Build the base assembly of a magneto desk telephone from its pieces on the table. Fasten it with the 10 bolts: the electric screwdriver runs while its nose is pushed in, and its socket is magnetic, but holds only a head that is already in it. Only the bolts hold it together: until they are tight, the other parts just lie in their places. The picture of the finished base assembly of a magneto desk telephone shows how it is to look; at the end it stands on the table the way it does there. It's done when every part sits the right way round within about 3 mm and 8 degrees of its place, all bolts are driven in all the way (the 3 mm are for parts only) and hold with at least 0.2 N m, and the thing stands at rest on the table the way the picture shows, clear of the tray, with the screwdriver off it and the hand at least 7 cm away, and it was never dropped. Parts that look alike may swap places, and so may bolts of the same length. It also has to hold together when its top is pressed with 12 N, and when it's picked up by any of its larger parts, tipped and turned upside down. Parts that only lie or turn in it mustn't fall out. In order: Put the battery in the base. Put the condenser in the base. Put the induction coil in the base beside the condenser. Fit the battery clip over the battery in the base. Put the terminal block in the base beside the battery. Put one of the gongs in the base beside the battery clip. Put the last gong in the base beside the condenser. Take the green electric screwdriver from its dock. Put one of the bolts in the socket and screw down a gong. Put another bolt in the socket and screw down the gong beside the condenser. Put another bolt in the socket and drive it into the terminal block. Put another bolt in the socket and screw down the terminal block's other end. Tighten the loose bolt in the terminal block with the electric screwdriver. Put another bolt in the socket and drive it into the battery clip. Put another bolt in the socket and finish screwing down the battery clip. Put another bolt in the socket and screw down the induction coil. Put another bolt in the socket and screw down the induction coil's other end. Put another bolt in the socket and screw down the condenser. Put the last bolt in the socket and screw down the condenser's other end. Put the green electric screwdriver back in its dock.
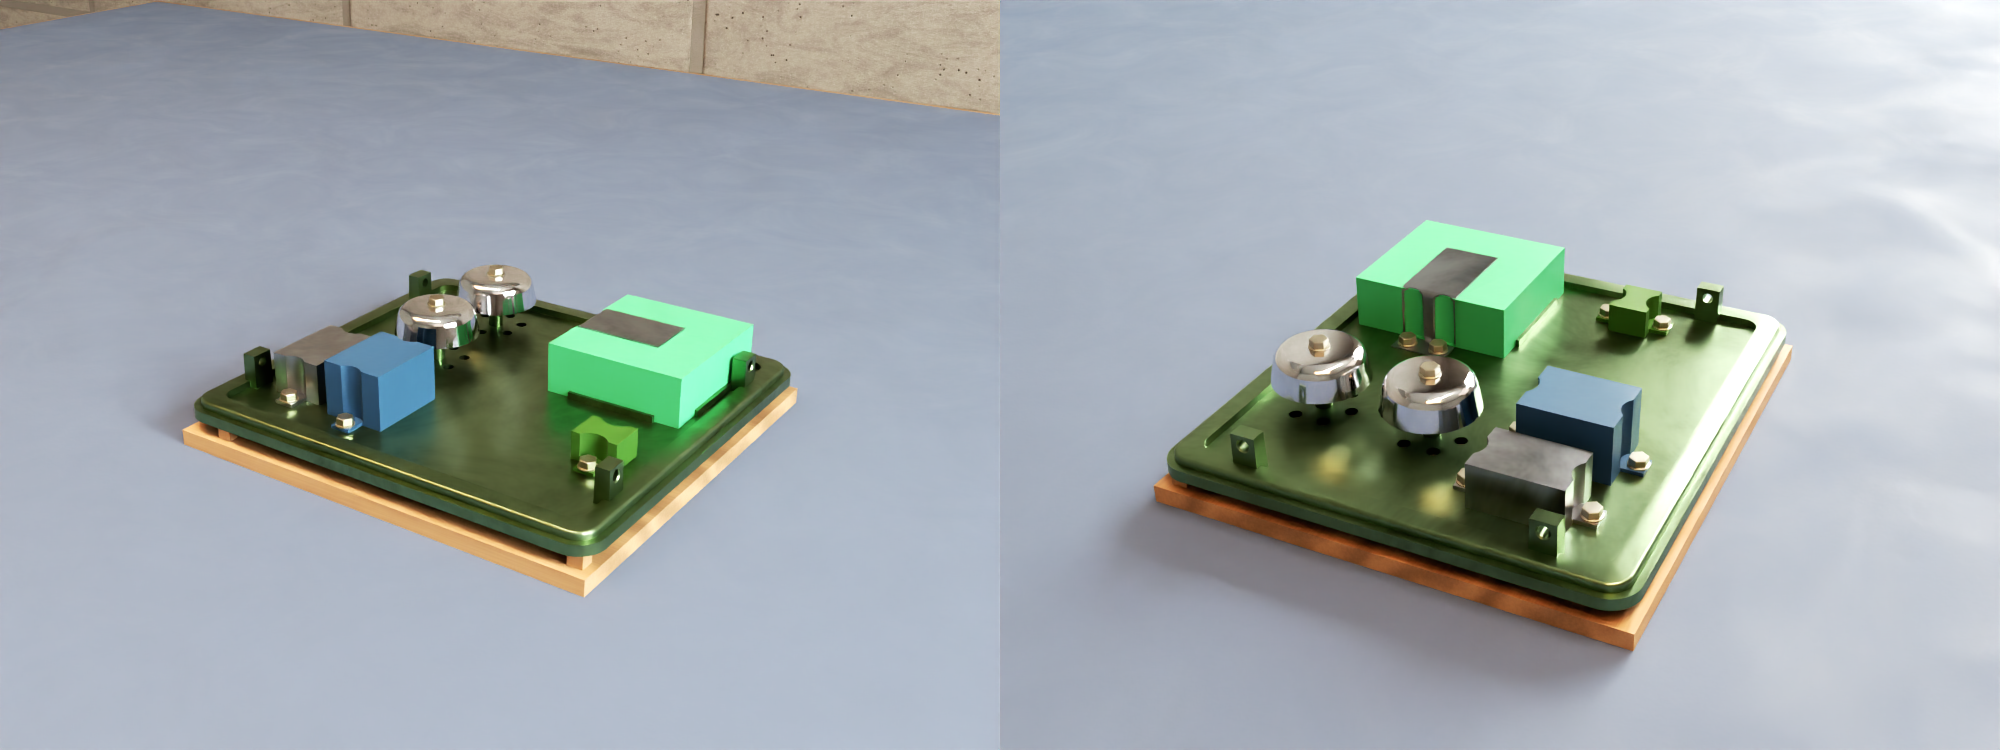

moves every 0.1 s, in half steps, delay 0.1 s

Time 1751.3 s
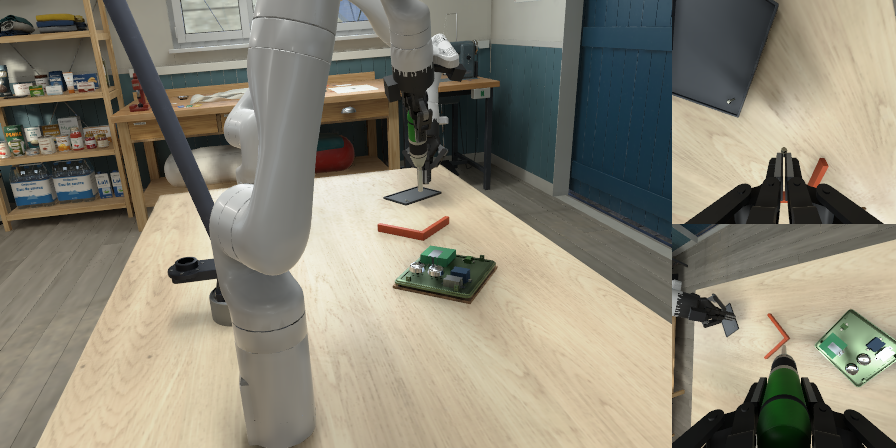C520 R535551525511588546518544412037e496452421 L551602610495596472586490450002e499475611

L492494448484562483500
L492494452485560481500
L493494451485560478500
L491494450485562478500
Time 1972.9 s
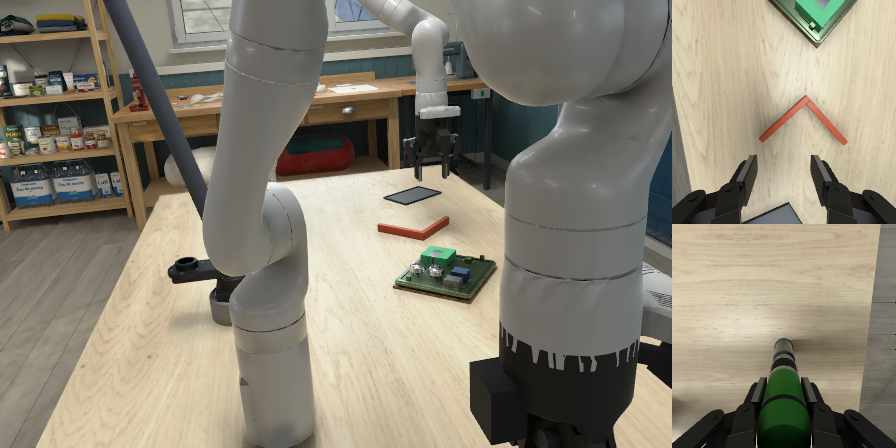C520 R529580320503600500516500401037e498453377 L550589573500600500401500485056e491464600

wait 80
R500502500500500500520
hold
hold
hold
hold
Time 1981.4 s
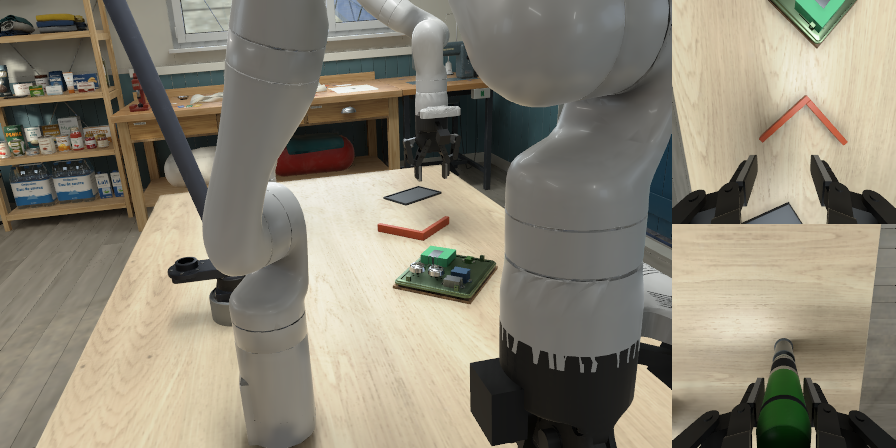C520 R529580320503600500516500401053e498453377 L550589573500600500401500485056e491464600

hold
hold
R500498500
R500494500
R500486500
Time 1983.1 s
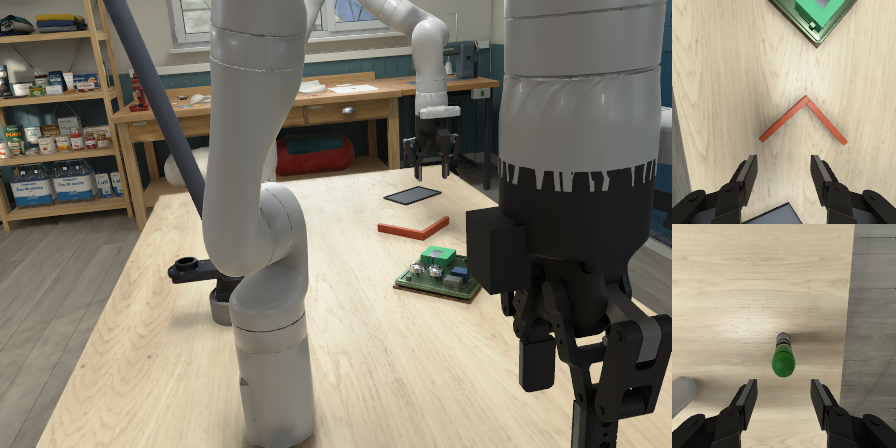C520 R528554320503600500516499401057e489450385 L550589573500600500401500485056e491464600

hold
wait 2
R499500502
hold
hold
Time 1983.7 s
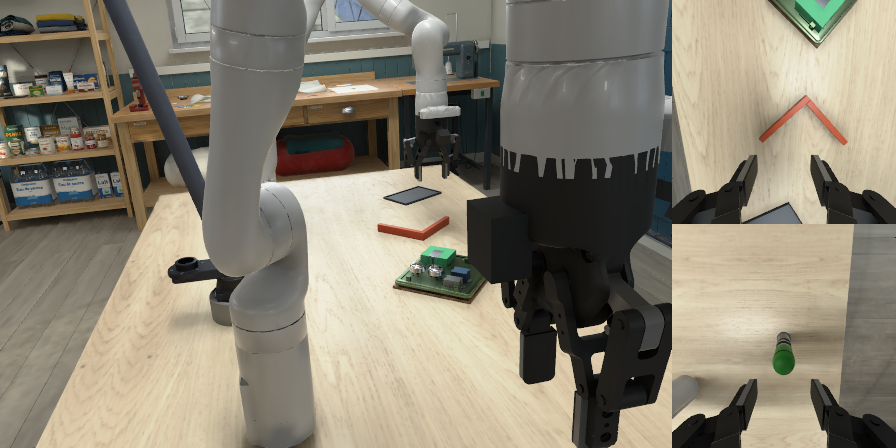C520 R528554320503600500516500401057e489450385 L550589573500600500401500485056e491464600

hold
hold
hold
hold
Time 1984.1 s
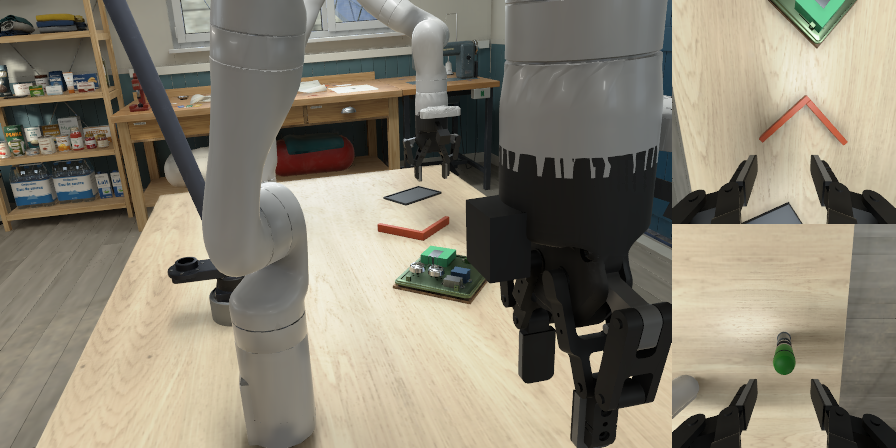C520 R528553321503600500516500401057e489450385 L550589573500600500401500485056e491464600

hold
hold
hold
hold
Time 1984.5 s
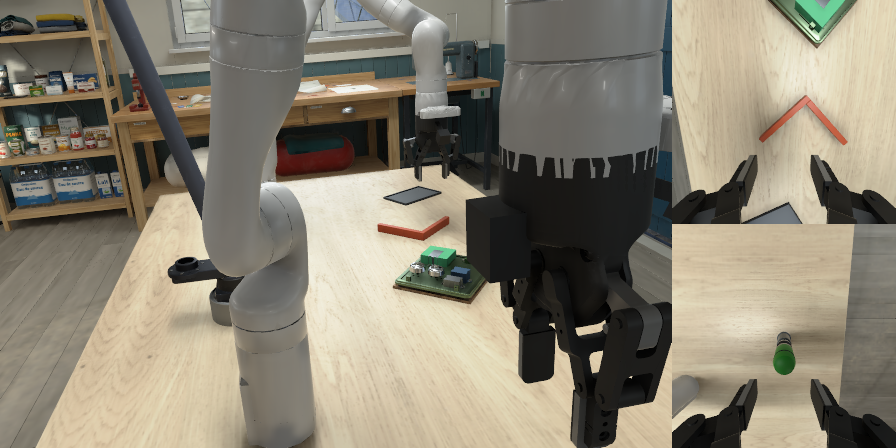C520 R528553321503600500516500401057e489450385 L550589573500600500401500485056e491464600

done
